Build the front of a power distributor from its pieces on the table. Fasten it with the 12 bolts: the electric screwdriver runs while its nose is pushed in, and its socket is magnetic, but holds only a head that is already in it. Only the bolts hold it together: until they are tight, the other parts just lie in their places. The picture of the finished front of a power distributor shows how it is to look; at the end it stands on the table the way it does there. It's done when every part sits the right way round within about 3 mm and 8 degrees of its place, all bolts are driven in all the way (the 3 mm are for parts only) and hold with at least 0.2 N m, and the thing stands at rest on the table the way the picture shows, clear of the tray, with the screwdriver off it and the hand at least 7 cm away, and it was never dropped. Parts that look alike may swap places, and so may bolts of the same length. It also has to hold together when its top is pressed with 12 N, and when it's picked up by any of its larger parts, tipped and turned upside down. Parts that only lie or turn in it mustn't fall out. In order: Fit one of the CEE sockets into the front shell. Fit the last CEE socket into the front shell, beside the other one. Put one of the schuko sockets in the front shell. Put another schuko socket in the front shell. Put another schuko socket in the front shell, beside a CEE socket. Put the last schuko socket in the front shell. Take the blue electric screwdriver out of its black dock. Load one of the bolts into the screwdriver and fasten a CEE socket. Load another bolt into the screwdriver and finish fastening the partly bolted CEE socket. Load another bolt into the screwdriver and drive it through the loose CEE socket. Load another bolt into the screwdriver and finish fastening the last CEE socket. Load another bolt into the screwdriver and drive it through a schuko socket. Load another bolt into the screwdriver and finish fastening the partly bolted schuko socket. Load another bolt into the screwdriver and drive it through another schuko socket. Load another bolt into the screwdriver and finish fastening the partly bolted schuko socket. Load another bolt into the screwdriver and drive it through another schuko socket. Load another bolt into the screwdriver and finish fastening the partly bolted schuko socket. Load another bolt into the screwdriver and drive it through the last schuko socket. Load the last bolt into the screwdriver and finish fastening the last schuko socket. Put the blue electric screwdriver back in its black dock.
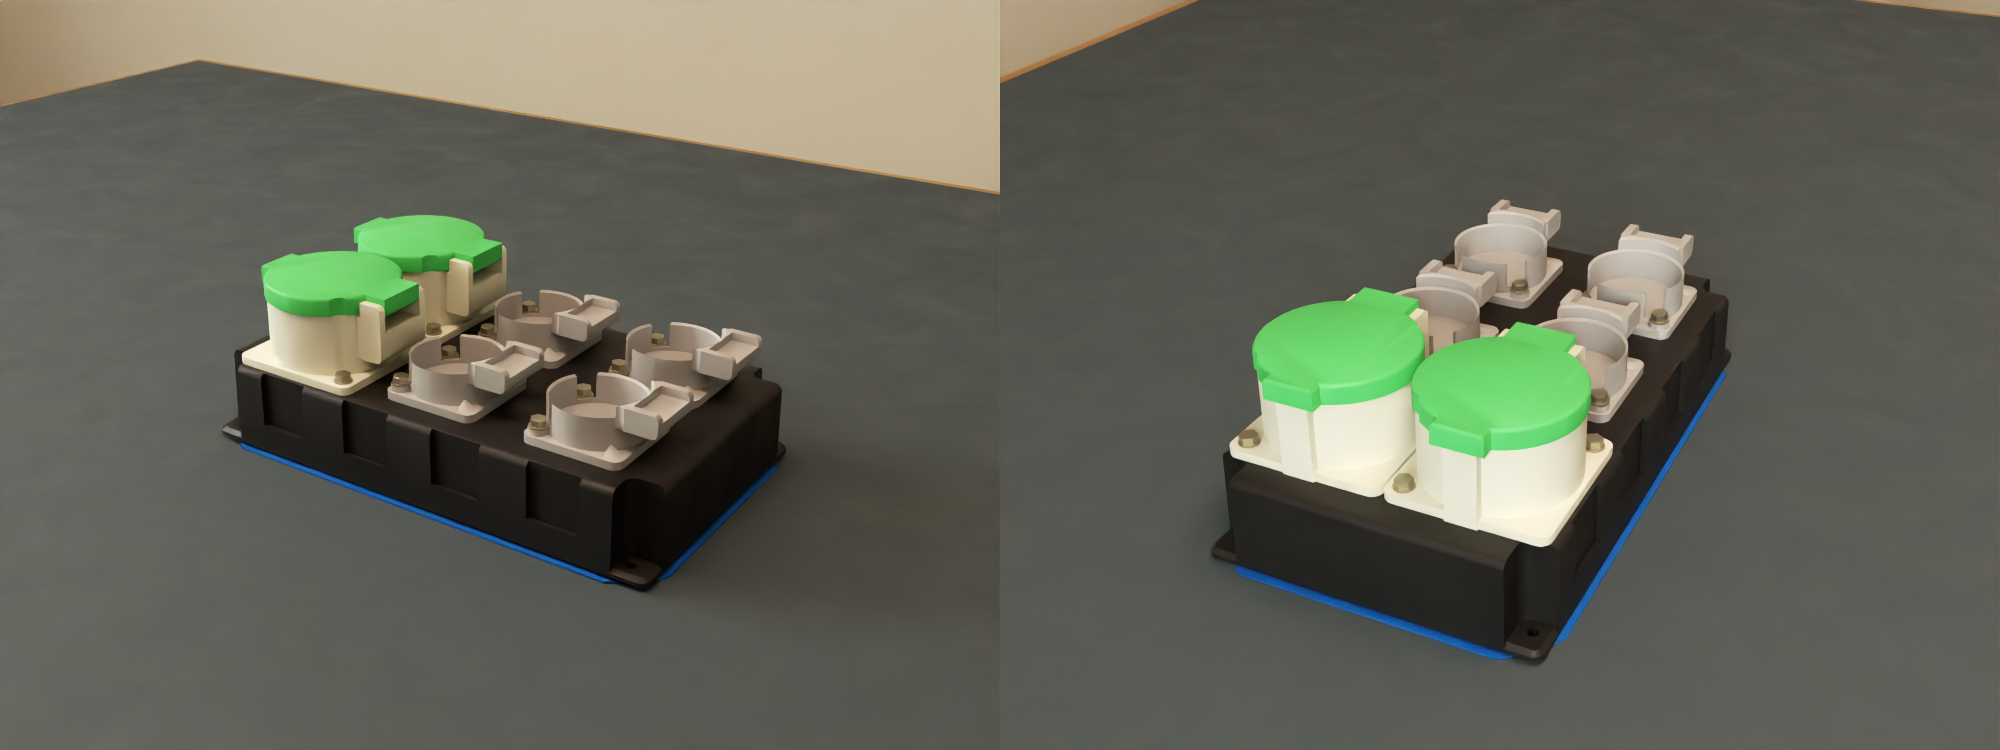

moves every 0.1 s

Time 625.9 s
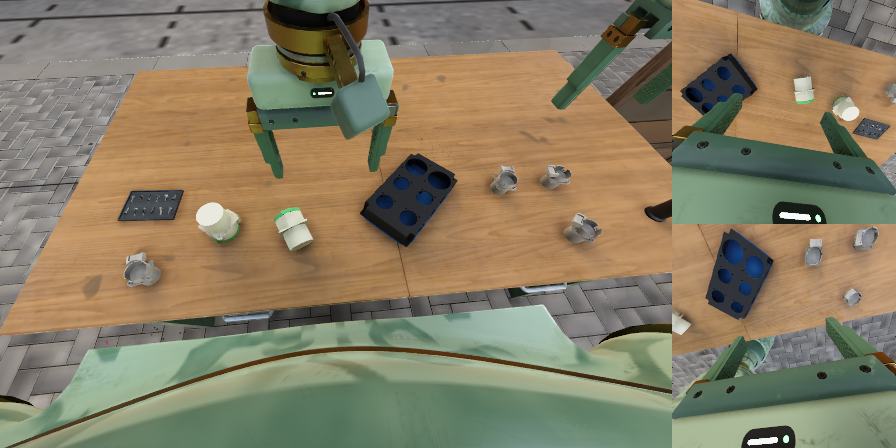C563 R590548317499600499599501510110e630521264 L496554295500600500400500491110e424490286

hold
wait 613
R500497499 L500497499e501493497
R500490498e500487496 L500490499e503479489
R500482498501500500500e499477495 L500482498501500500500e505468484
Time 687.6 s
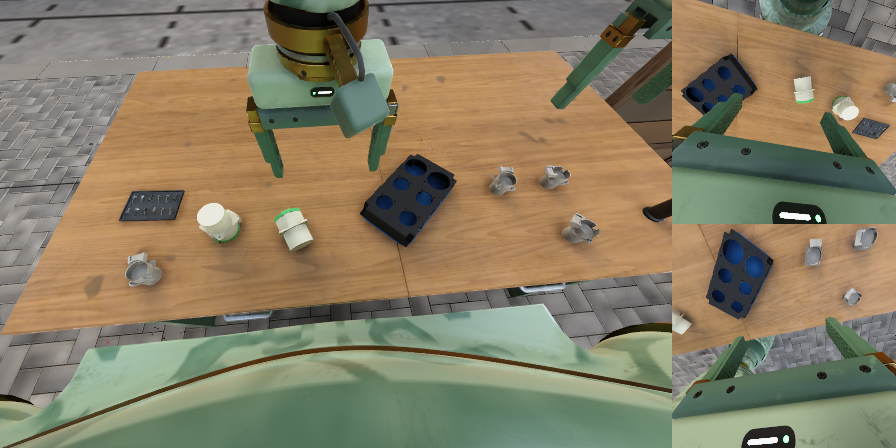C563 R590548317499600499599501510110e630521264 L496554295500600500400500491110e425487284

R500477498e499473495 L500478498e505466485
R500479500e498474496 L500480499e504470488
R499487501 L500487500e503480492
R499496501499500500500 L499495501499500500500
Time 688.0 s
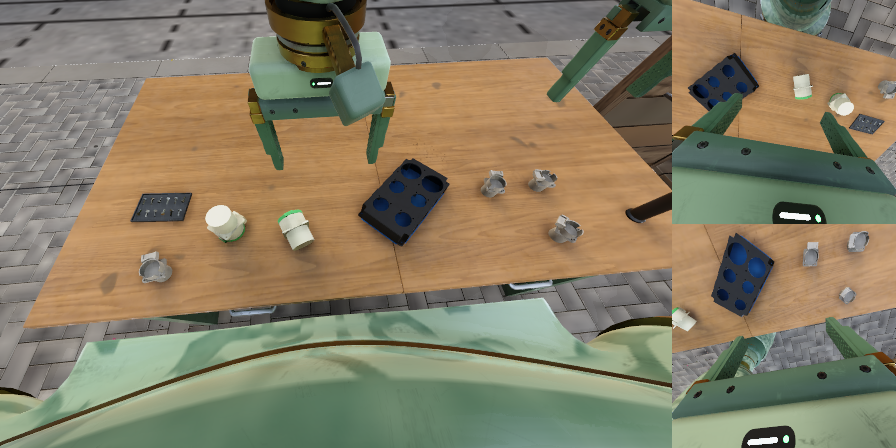C563 R590548321499600500599501510110e629519266 L496554298500600501400500491110e426483283

R500500501
L500500501
hold
hold
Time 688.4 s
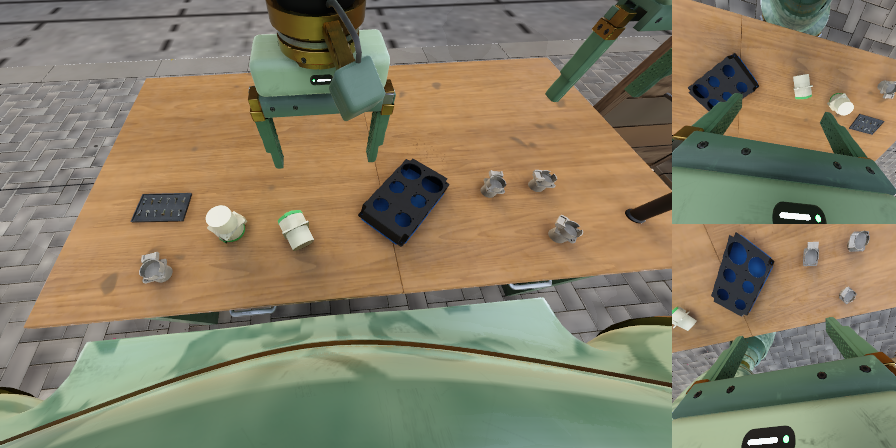C563 R590548321499600499599501510110e629519266 L496554299499600500400499491110e427483282

hold
hold
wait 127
L499500499
L498505499501499500500
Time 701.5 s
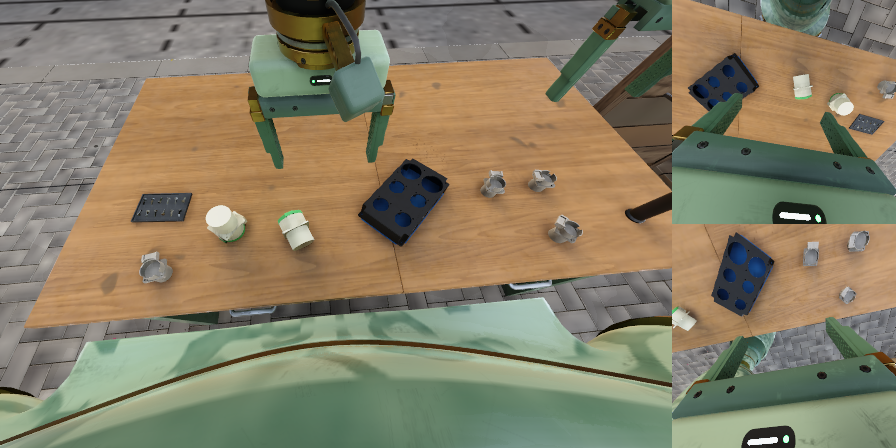C563 R590548321499600499599501510110e629519266 L496554298500600500400500491110e426483282

L496512500502497501493
L492524502503495501500
L489535502504492501493
L485544503505490502500
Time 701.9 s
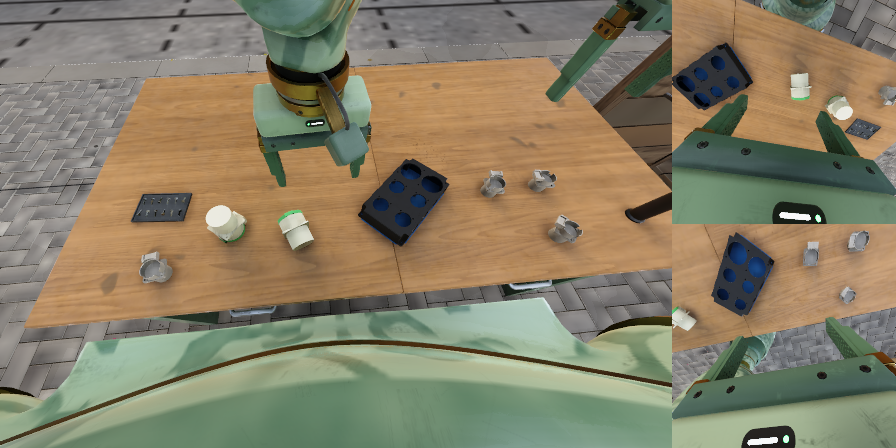C563 R590548321499600499599501510110e629519266 L492566299498600505402498482096e426486284

L483549503506490502494
L484550502506490502500
L484549500506490502494
L484550500506490501500
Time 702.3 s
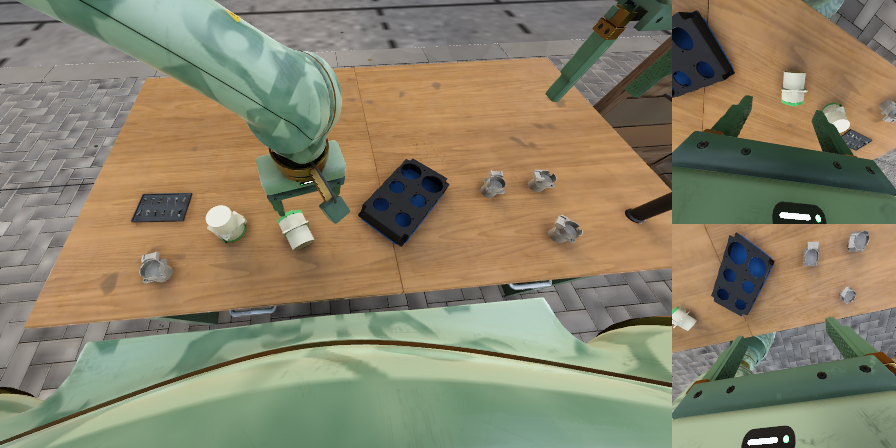C563 R590548321499600499599501510110e629519266 L485587300493599512406497467084e428491288

L483550501506490501493
L484548502506490501500
L485545503506491501500
L488540504504494501500
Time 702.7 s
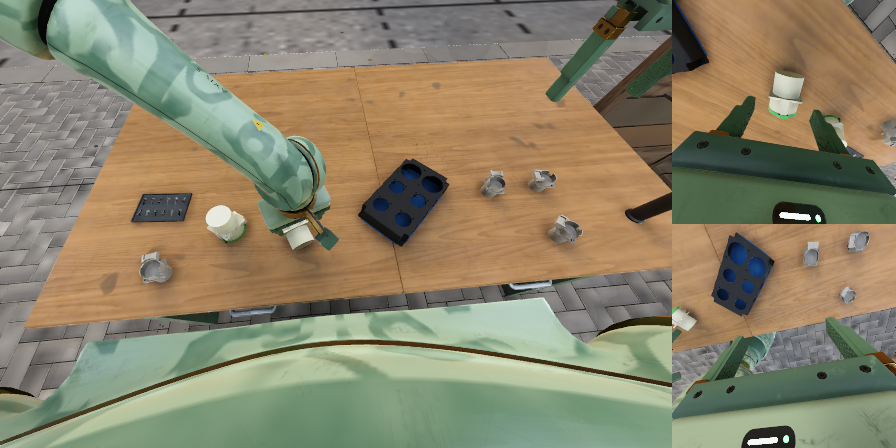C563 R590548321499600499599501510110e629519266 L479607301490598518411499455077e433501293

L490535505503496500500
L494525504e498524508
Re500497499 L497516502e495520506
L499508501
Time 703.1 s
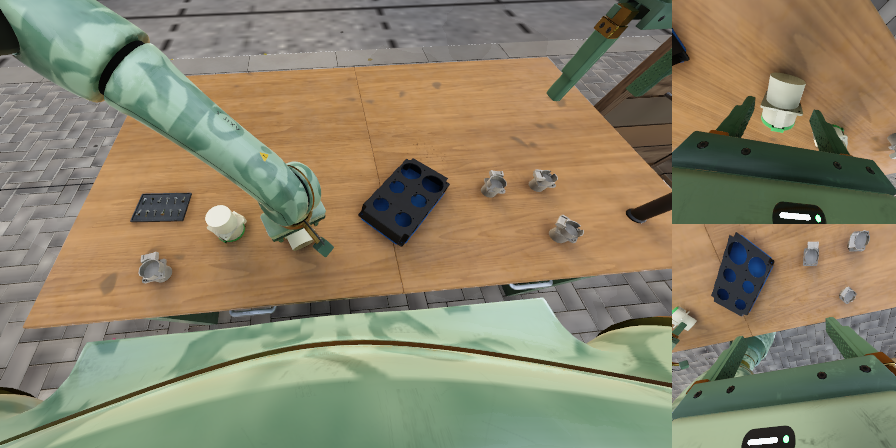C563 R590547321499600499599501510110e629518266 L476617302489597520412500453077e433510297

hold
hold
hold
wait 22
L499500499
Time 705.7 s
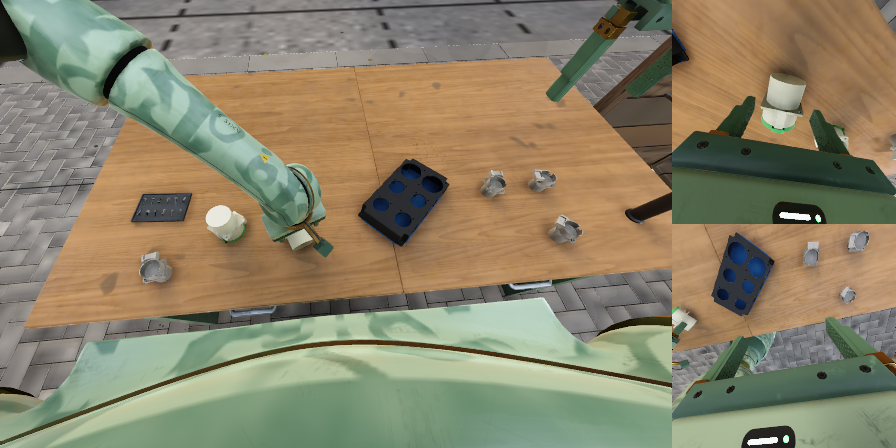C563 R590548321499600499599501510110e629518266 L476617303489597520412500453077e433511297

L499502499e496506501
L499504500e493511502
L499505501e493513502
L499506501e494513502
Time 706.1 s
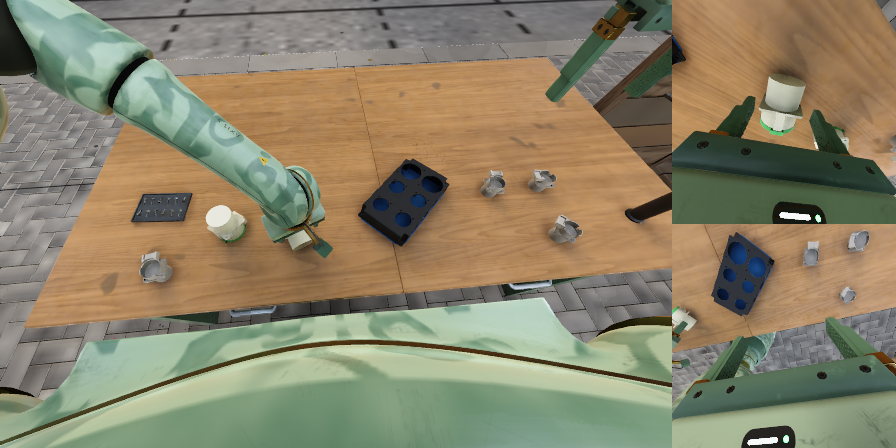C563 R590548321499600499599501510110e629518266 L476619303489597520412500453077e431515298

L499506501e494513502
L499506501e493514501
L499506501e494513501
L499505501e494512501
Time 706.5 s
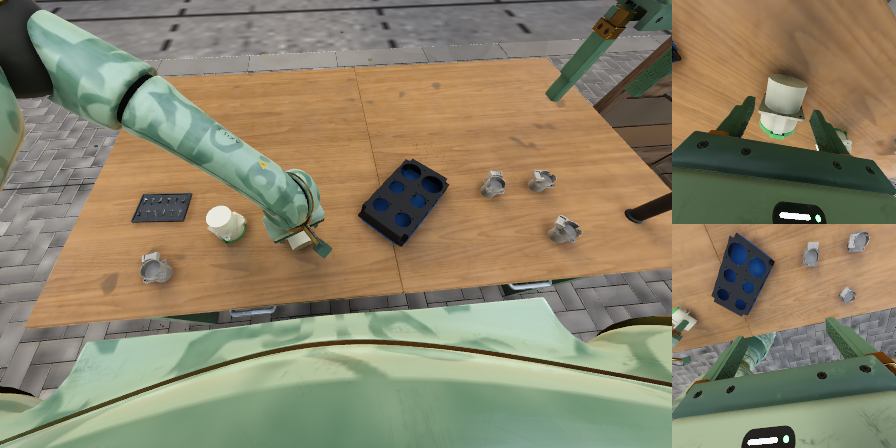C563 R590548321499600499599501510110e629518266 L476621304489597520412500453077e428520298

L499506500e494514501
L500504501e494512500
L499506500e495513500
L499506501e495513499
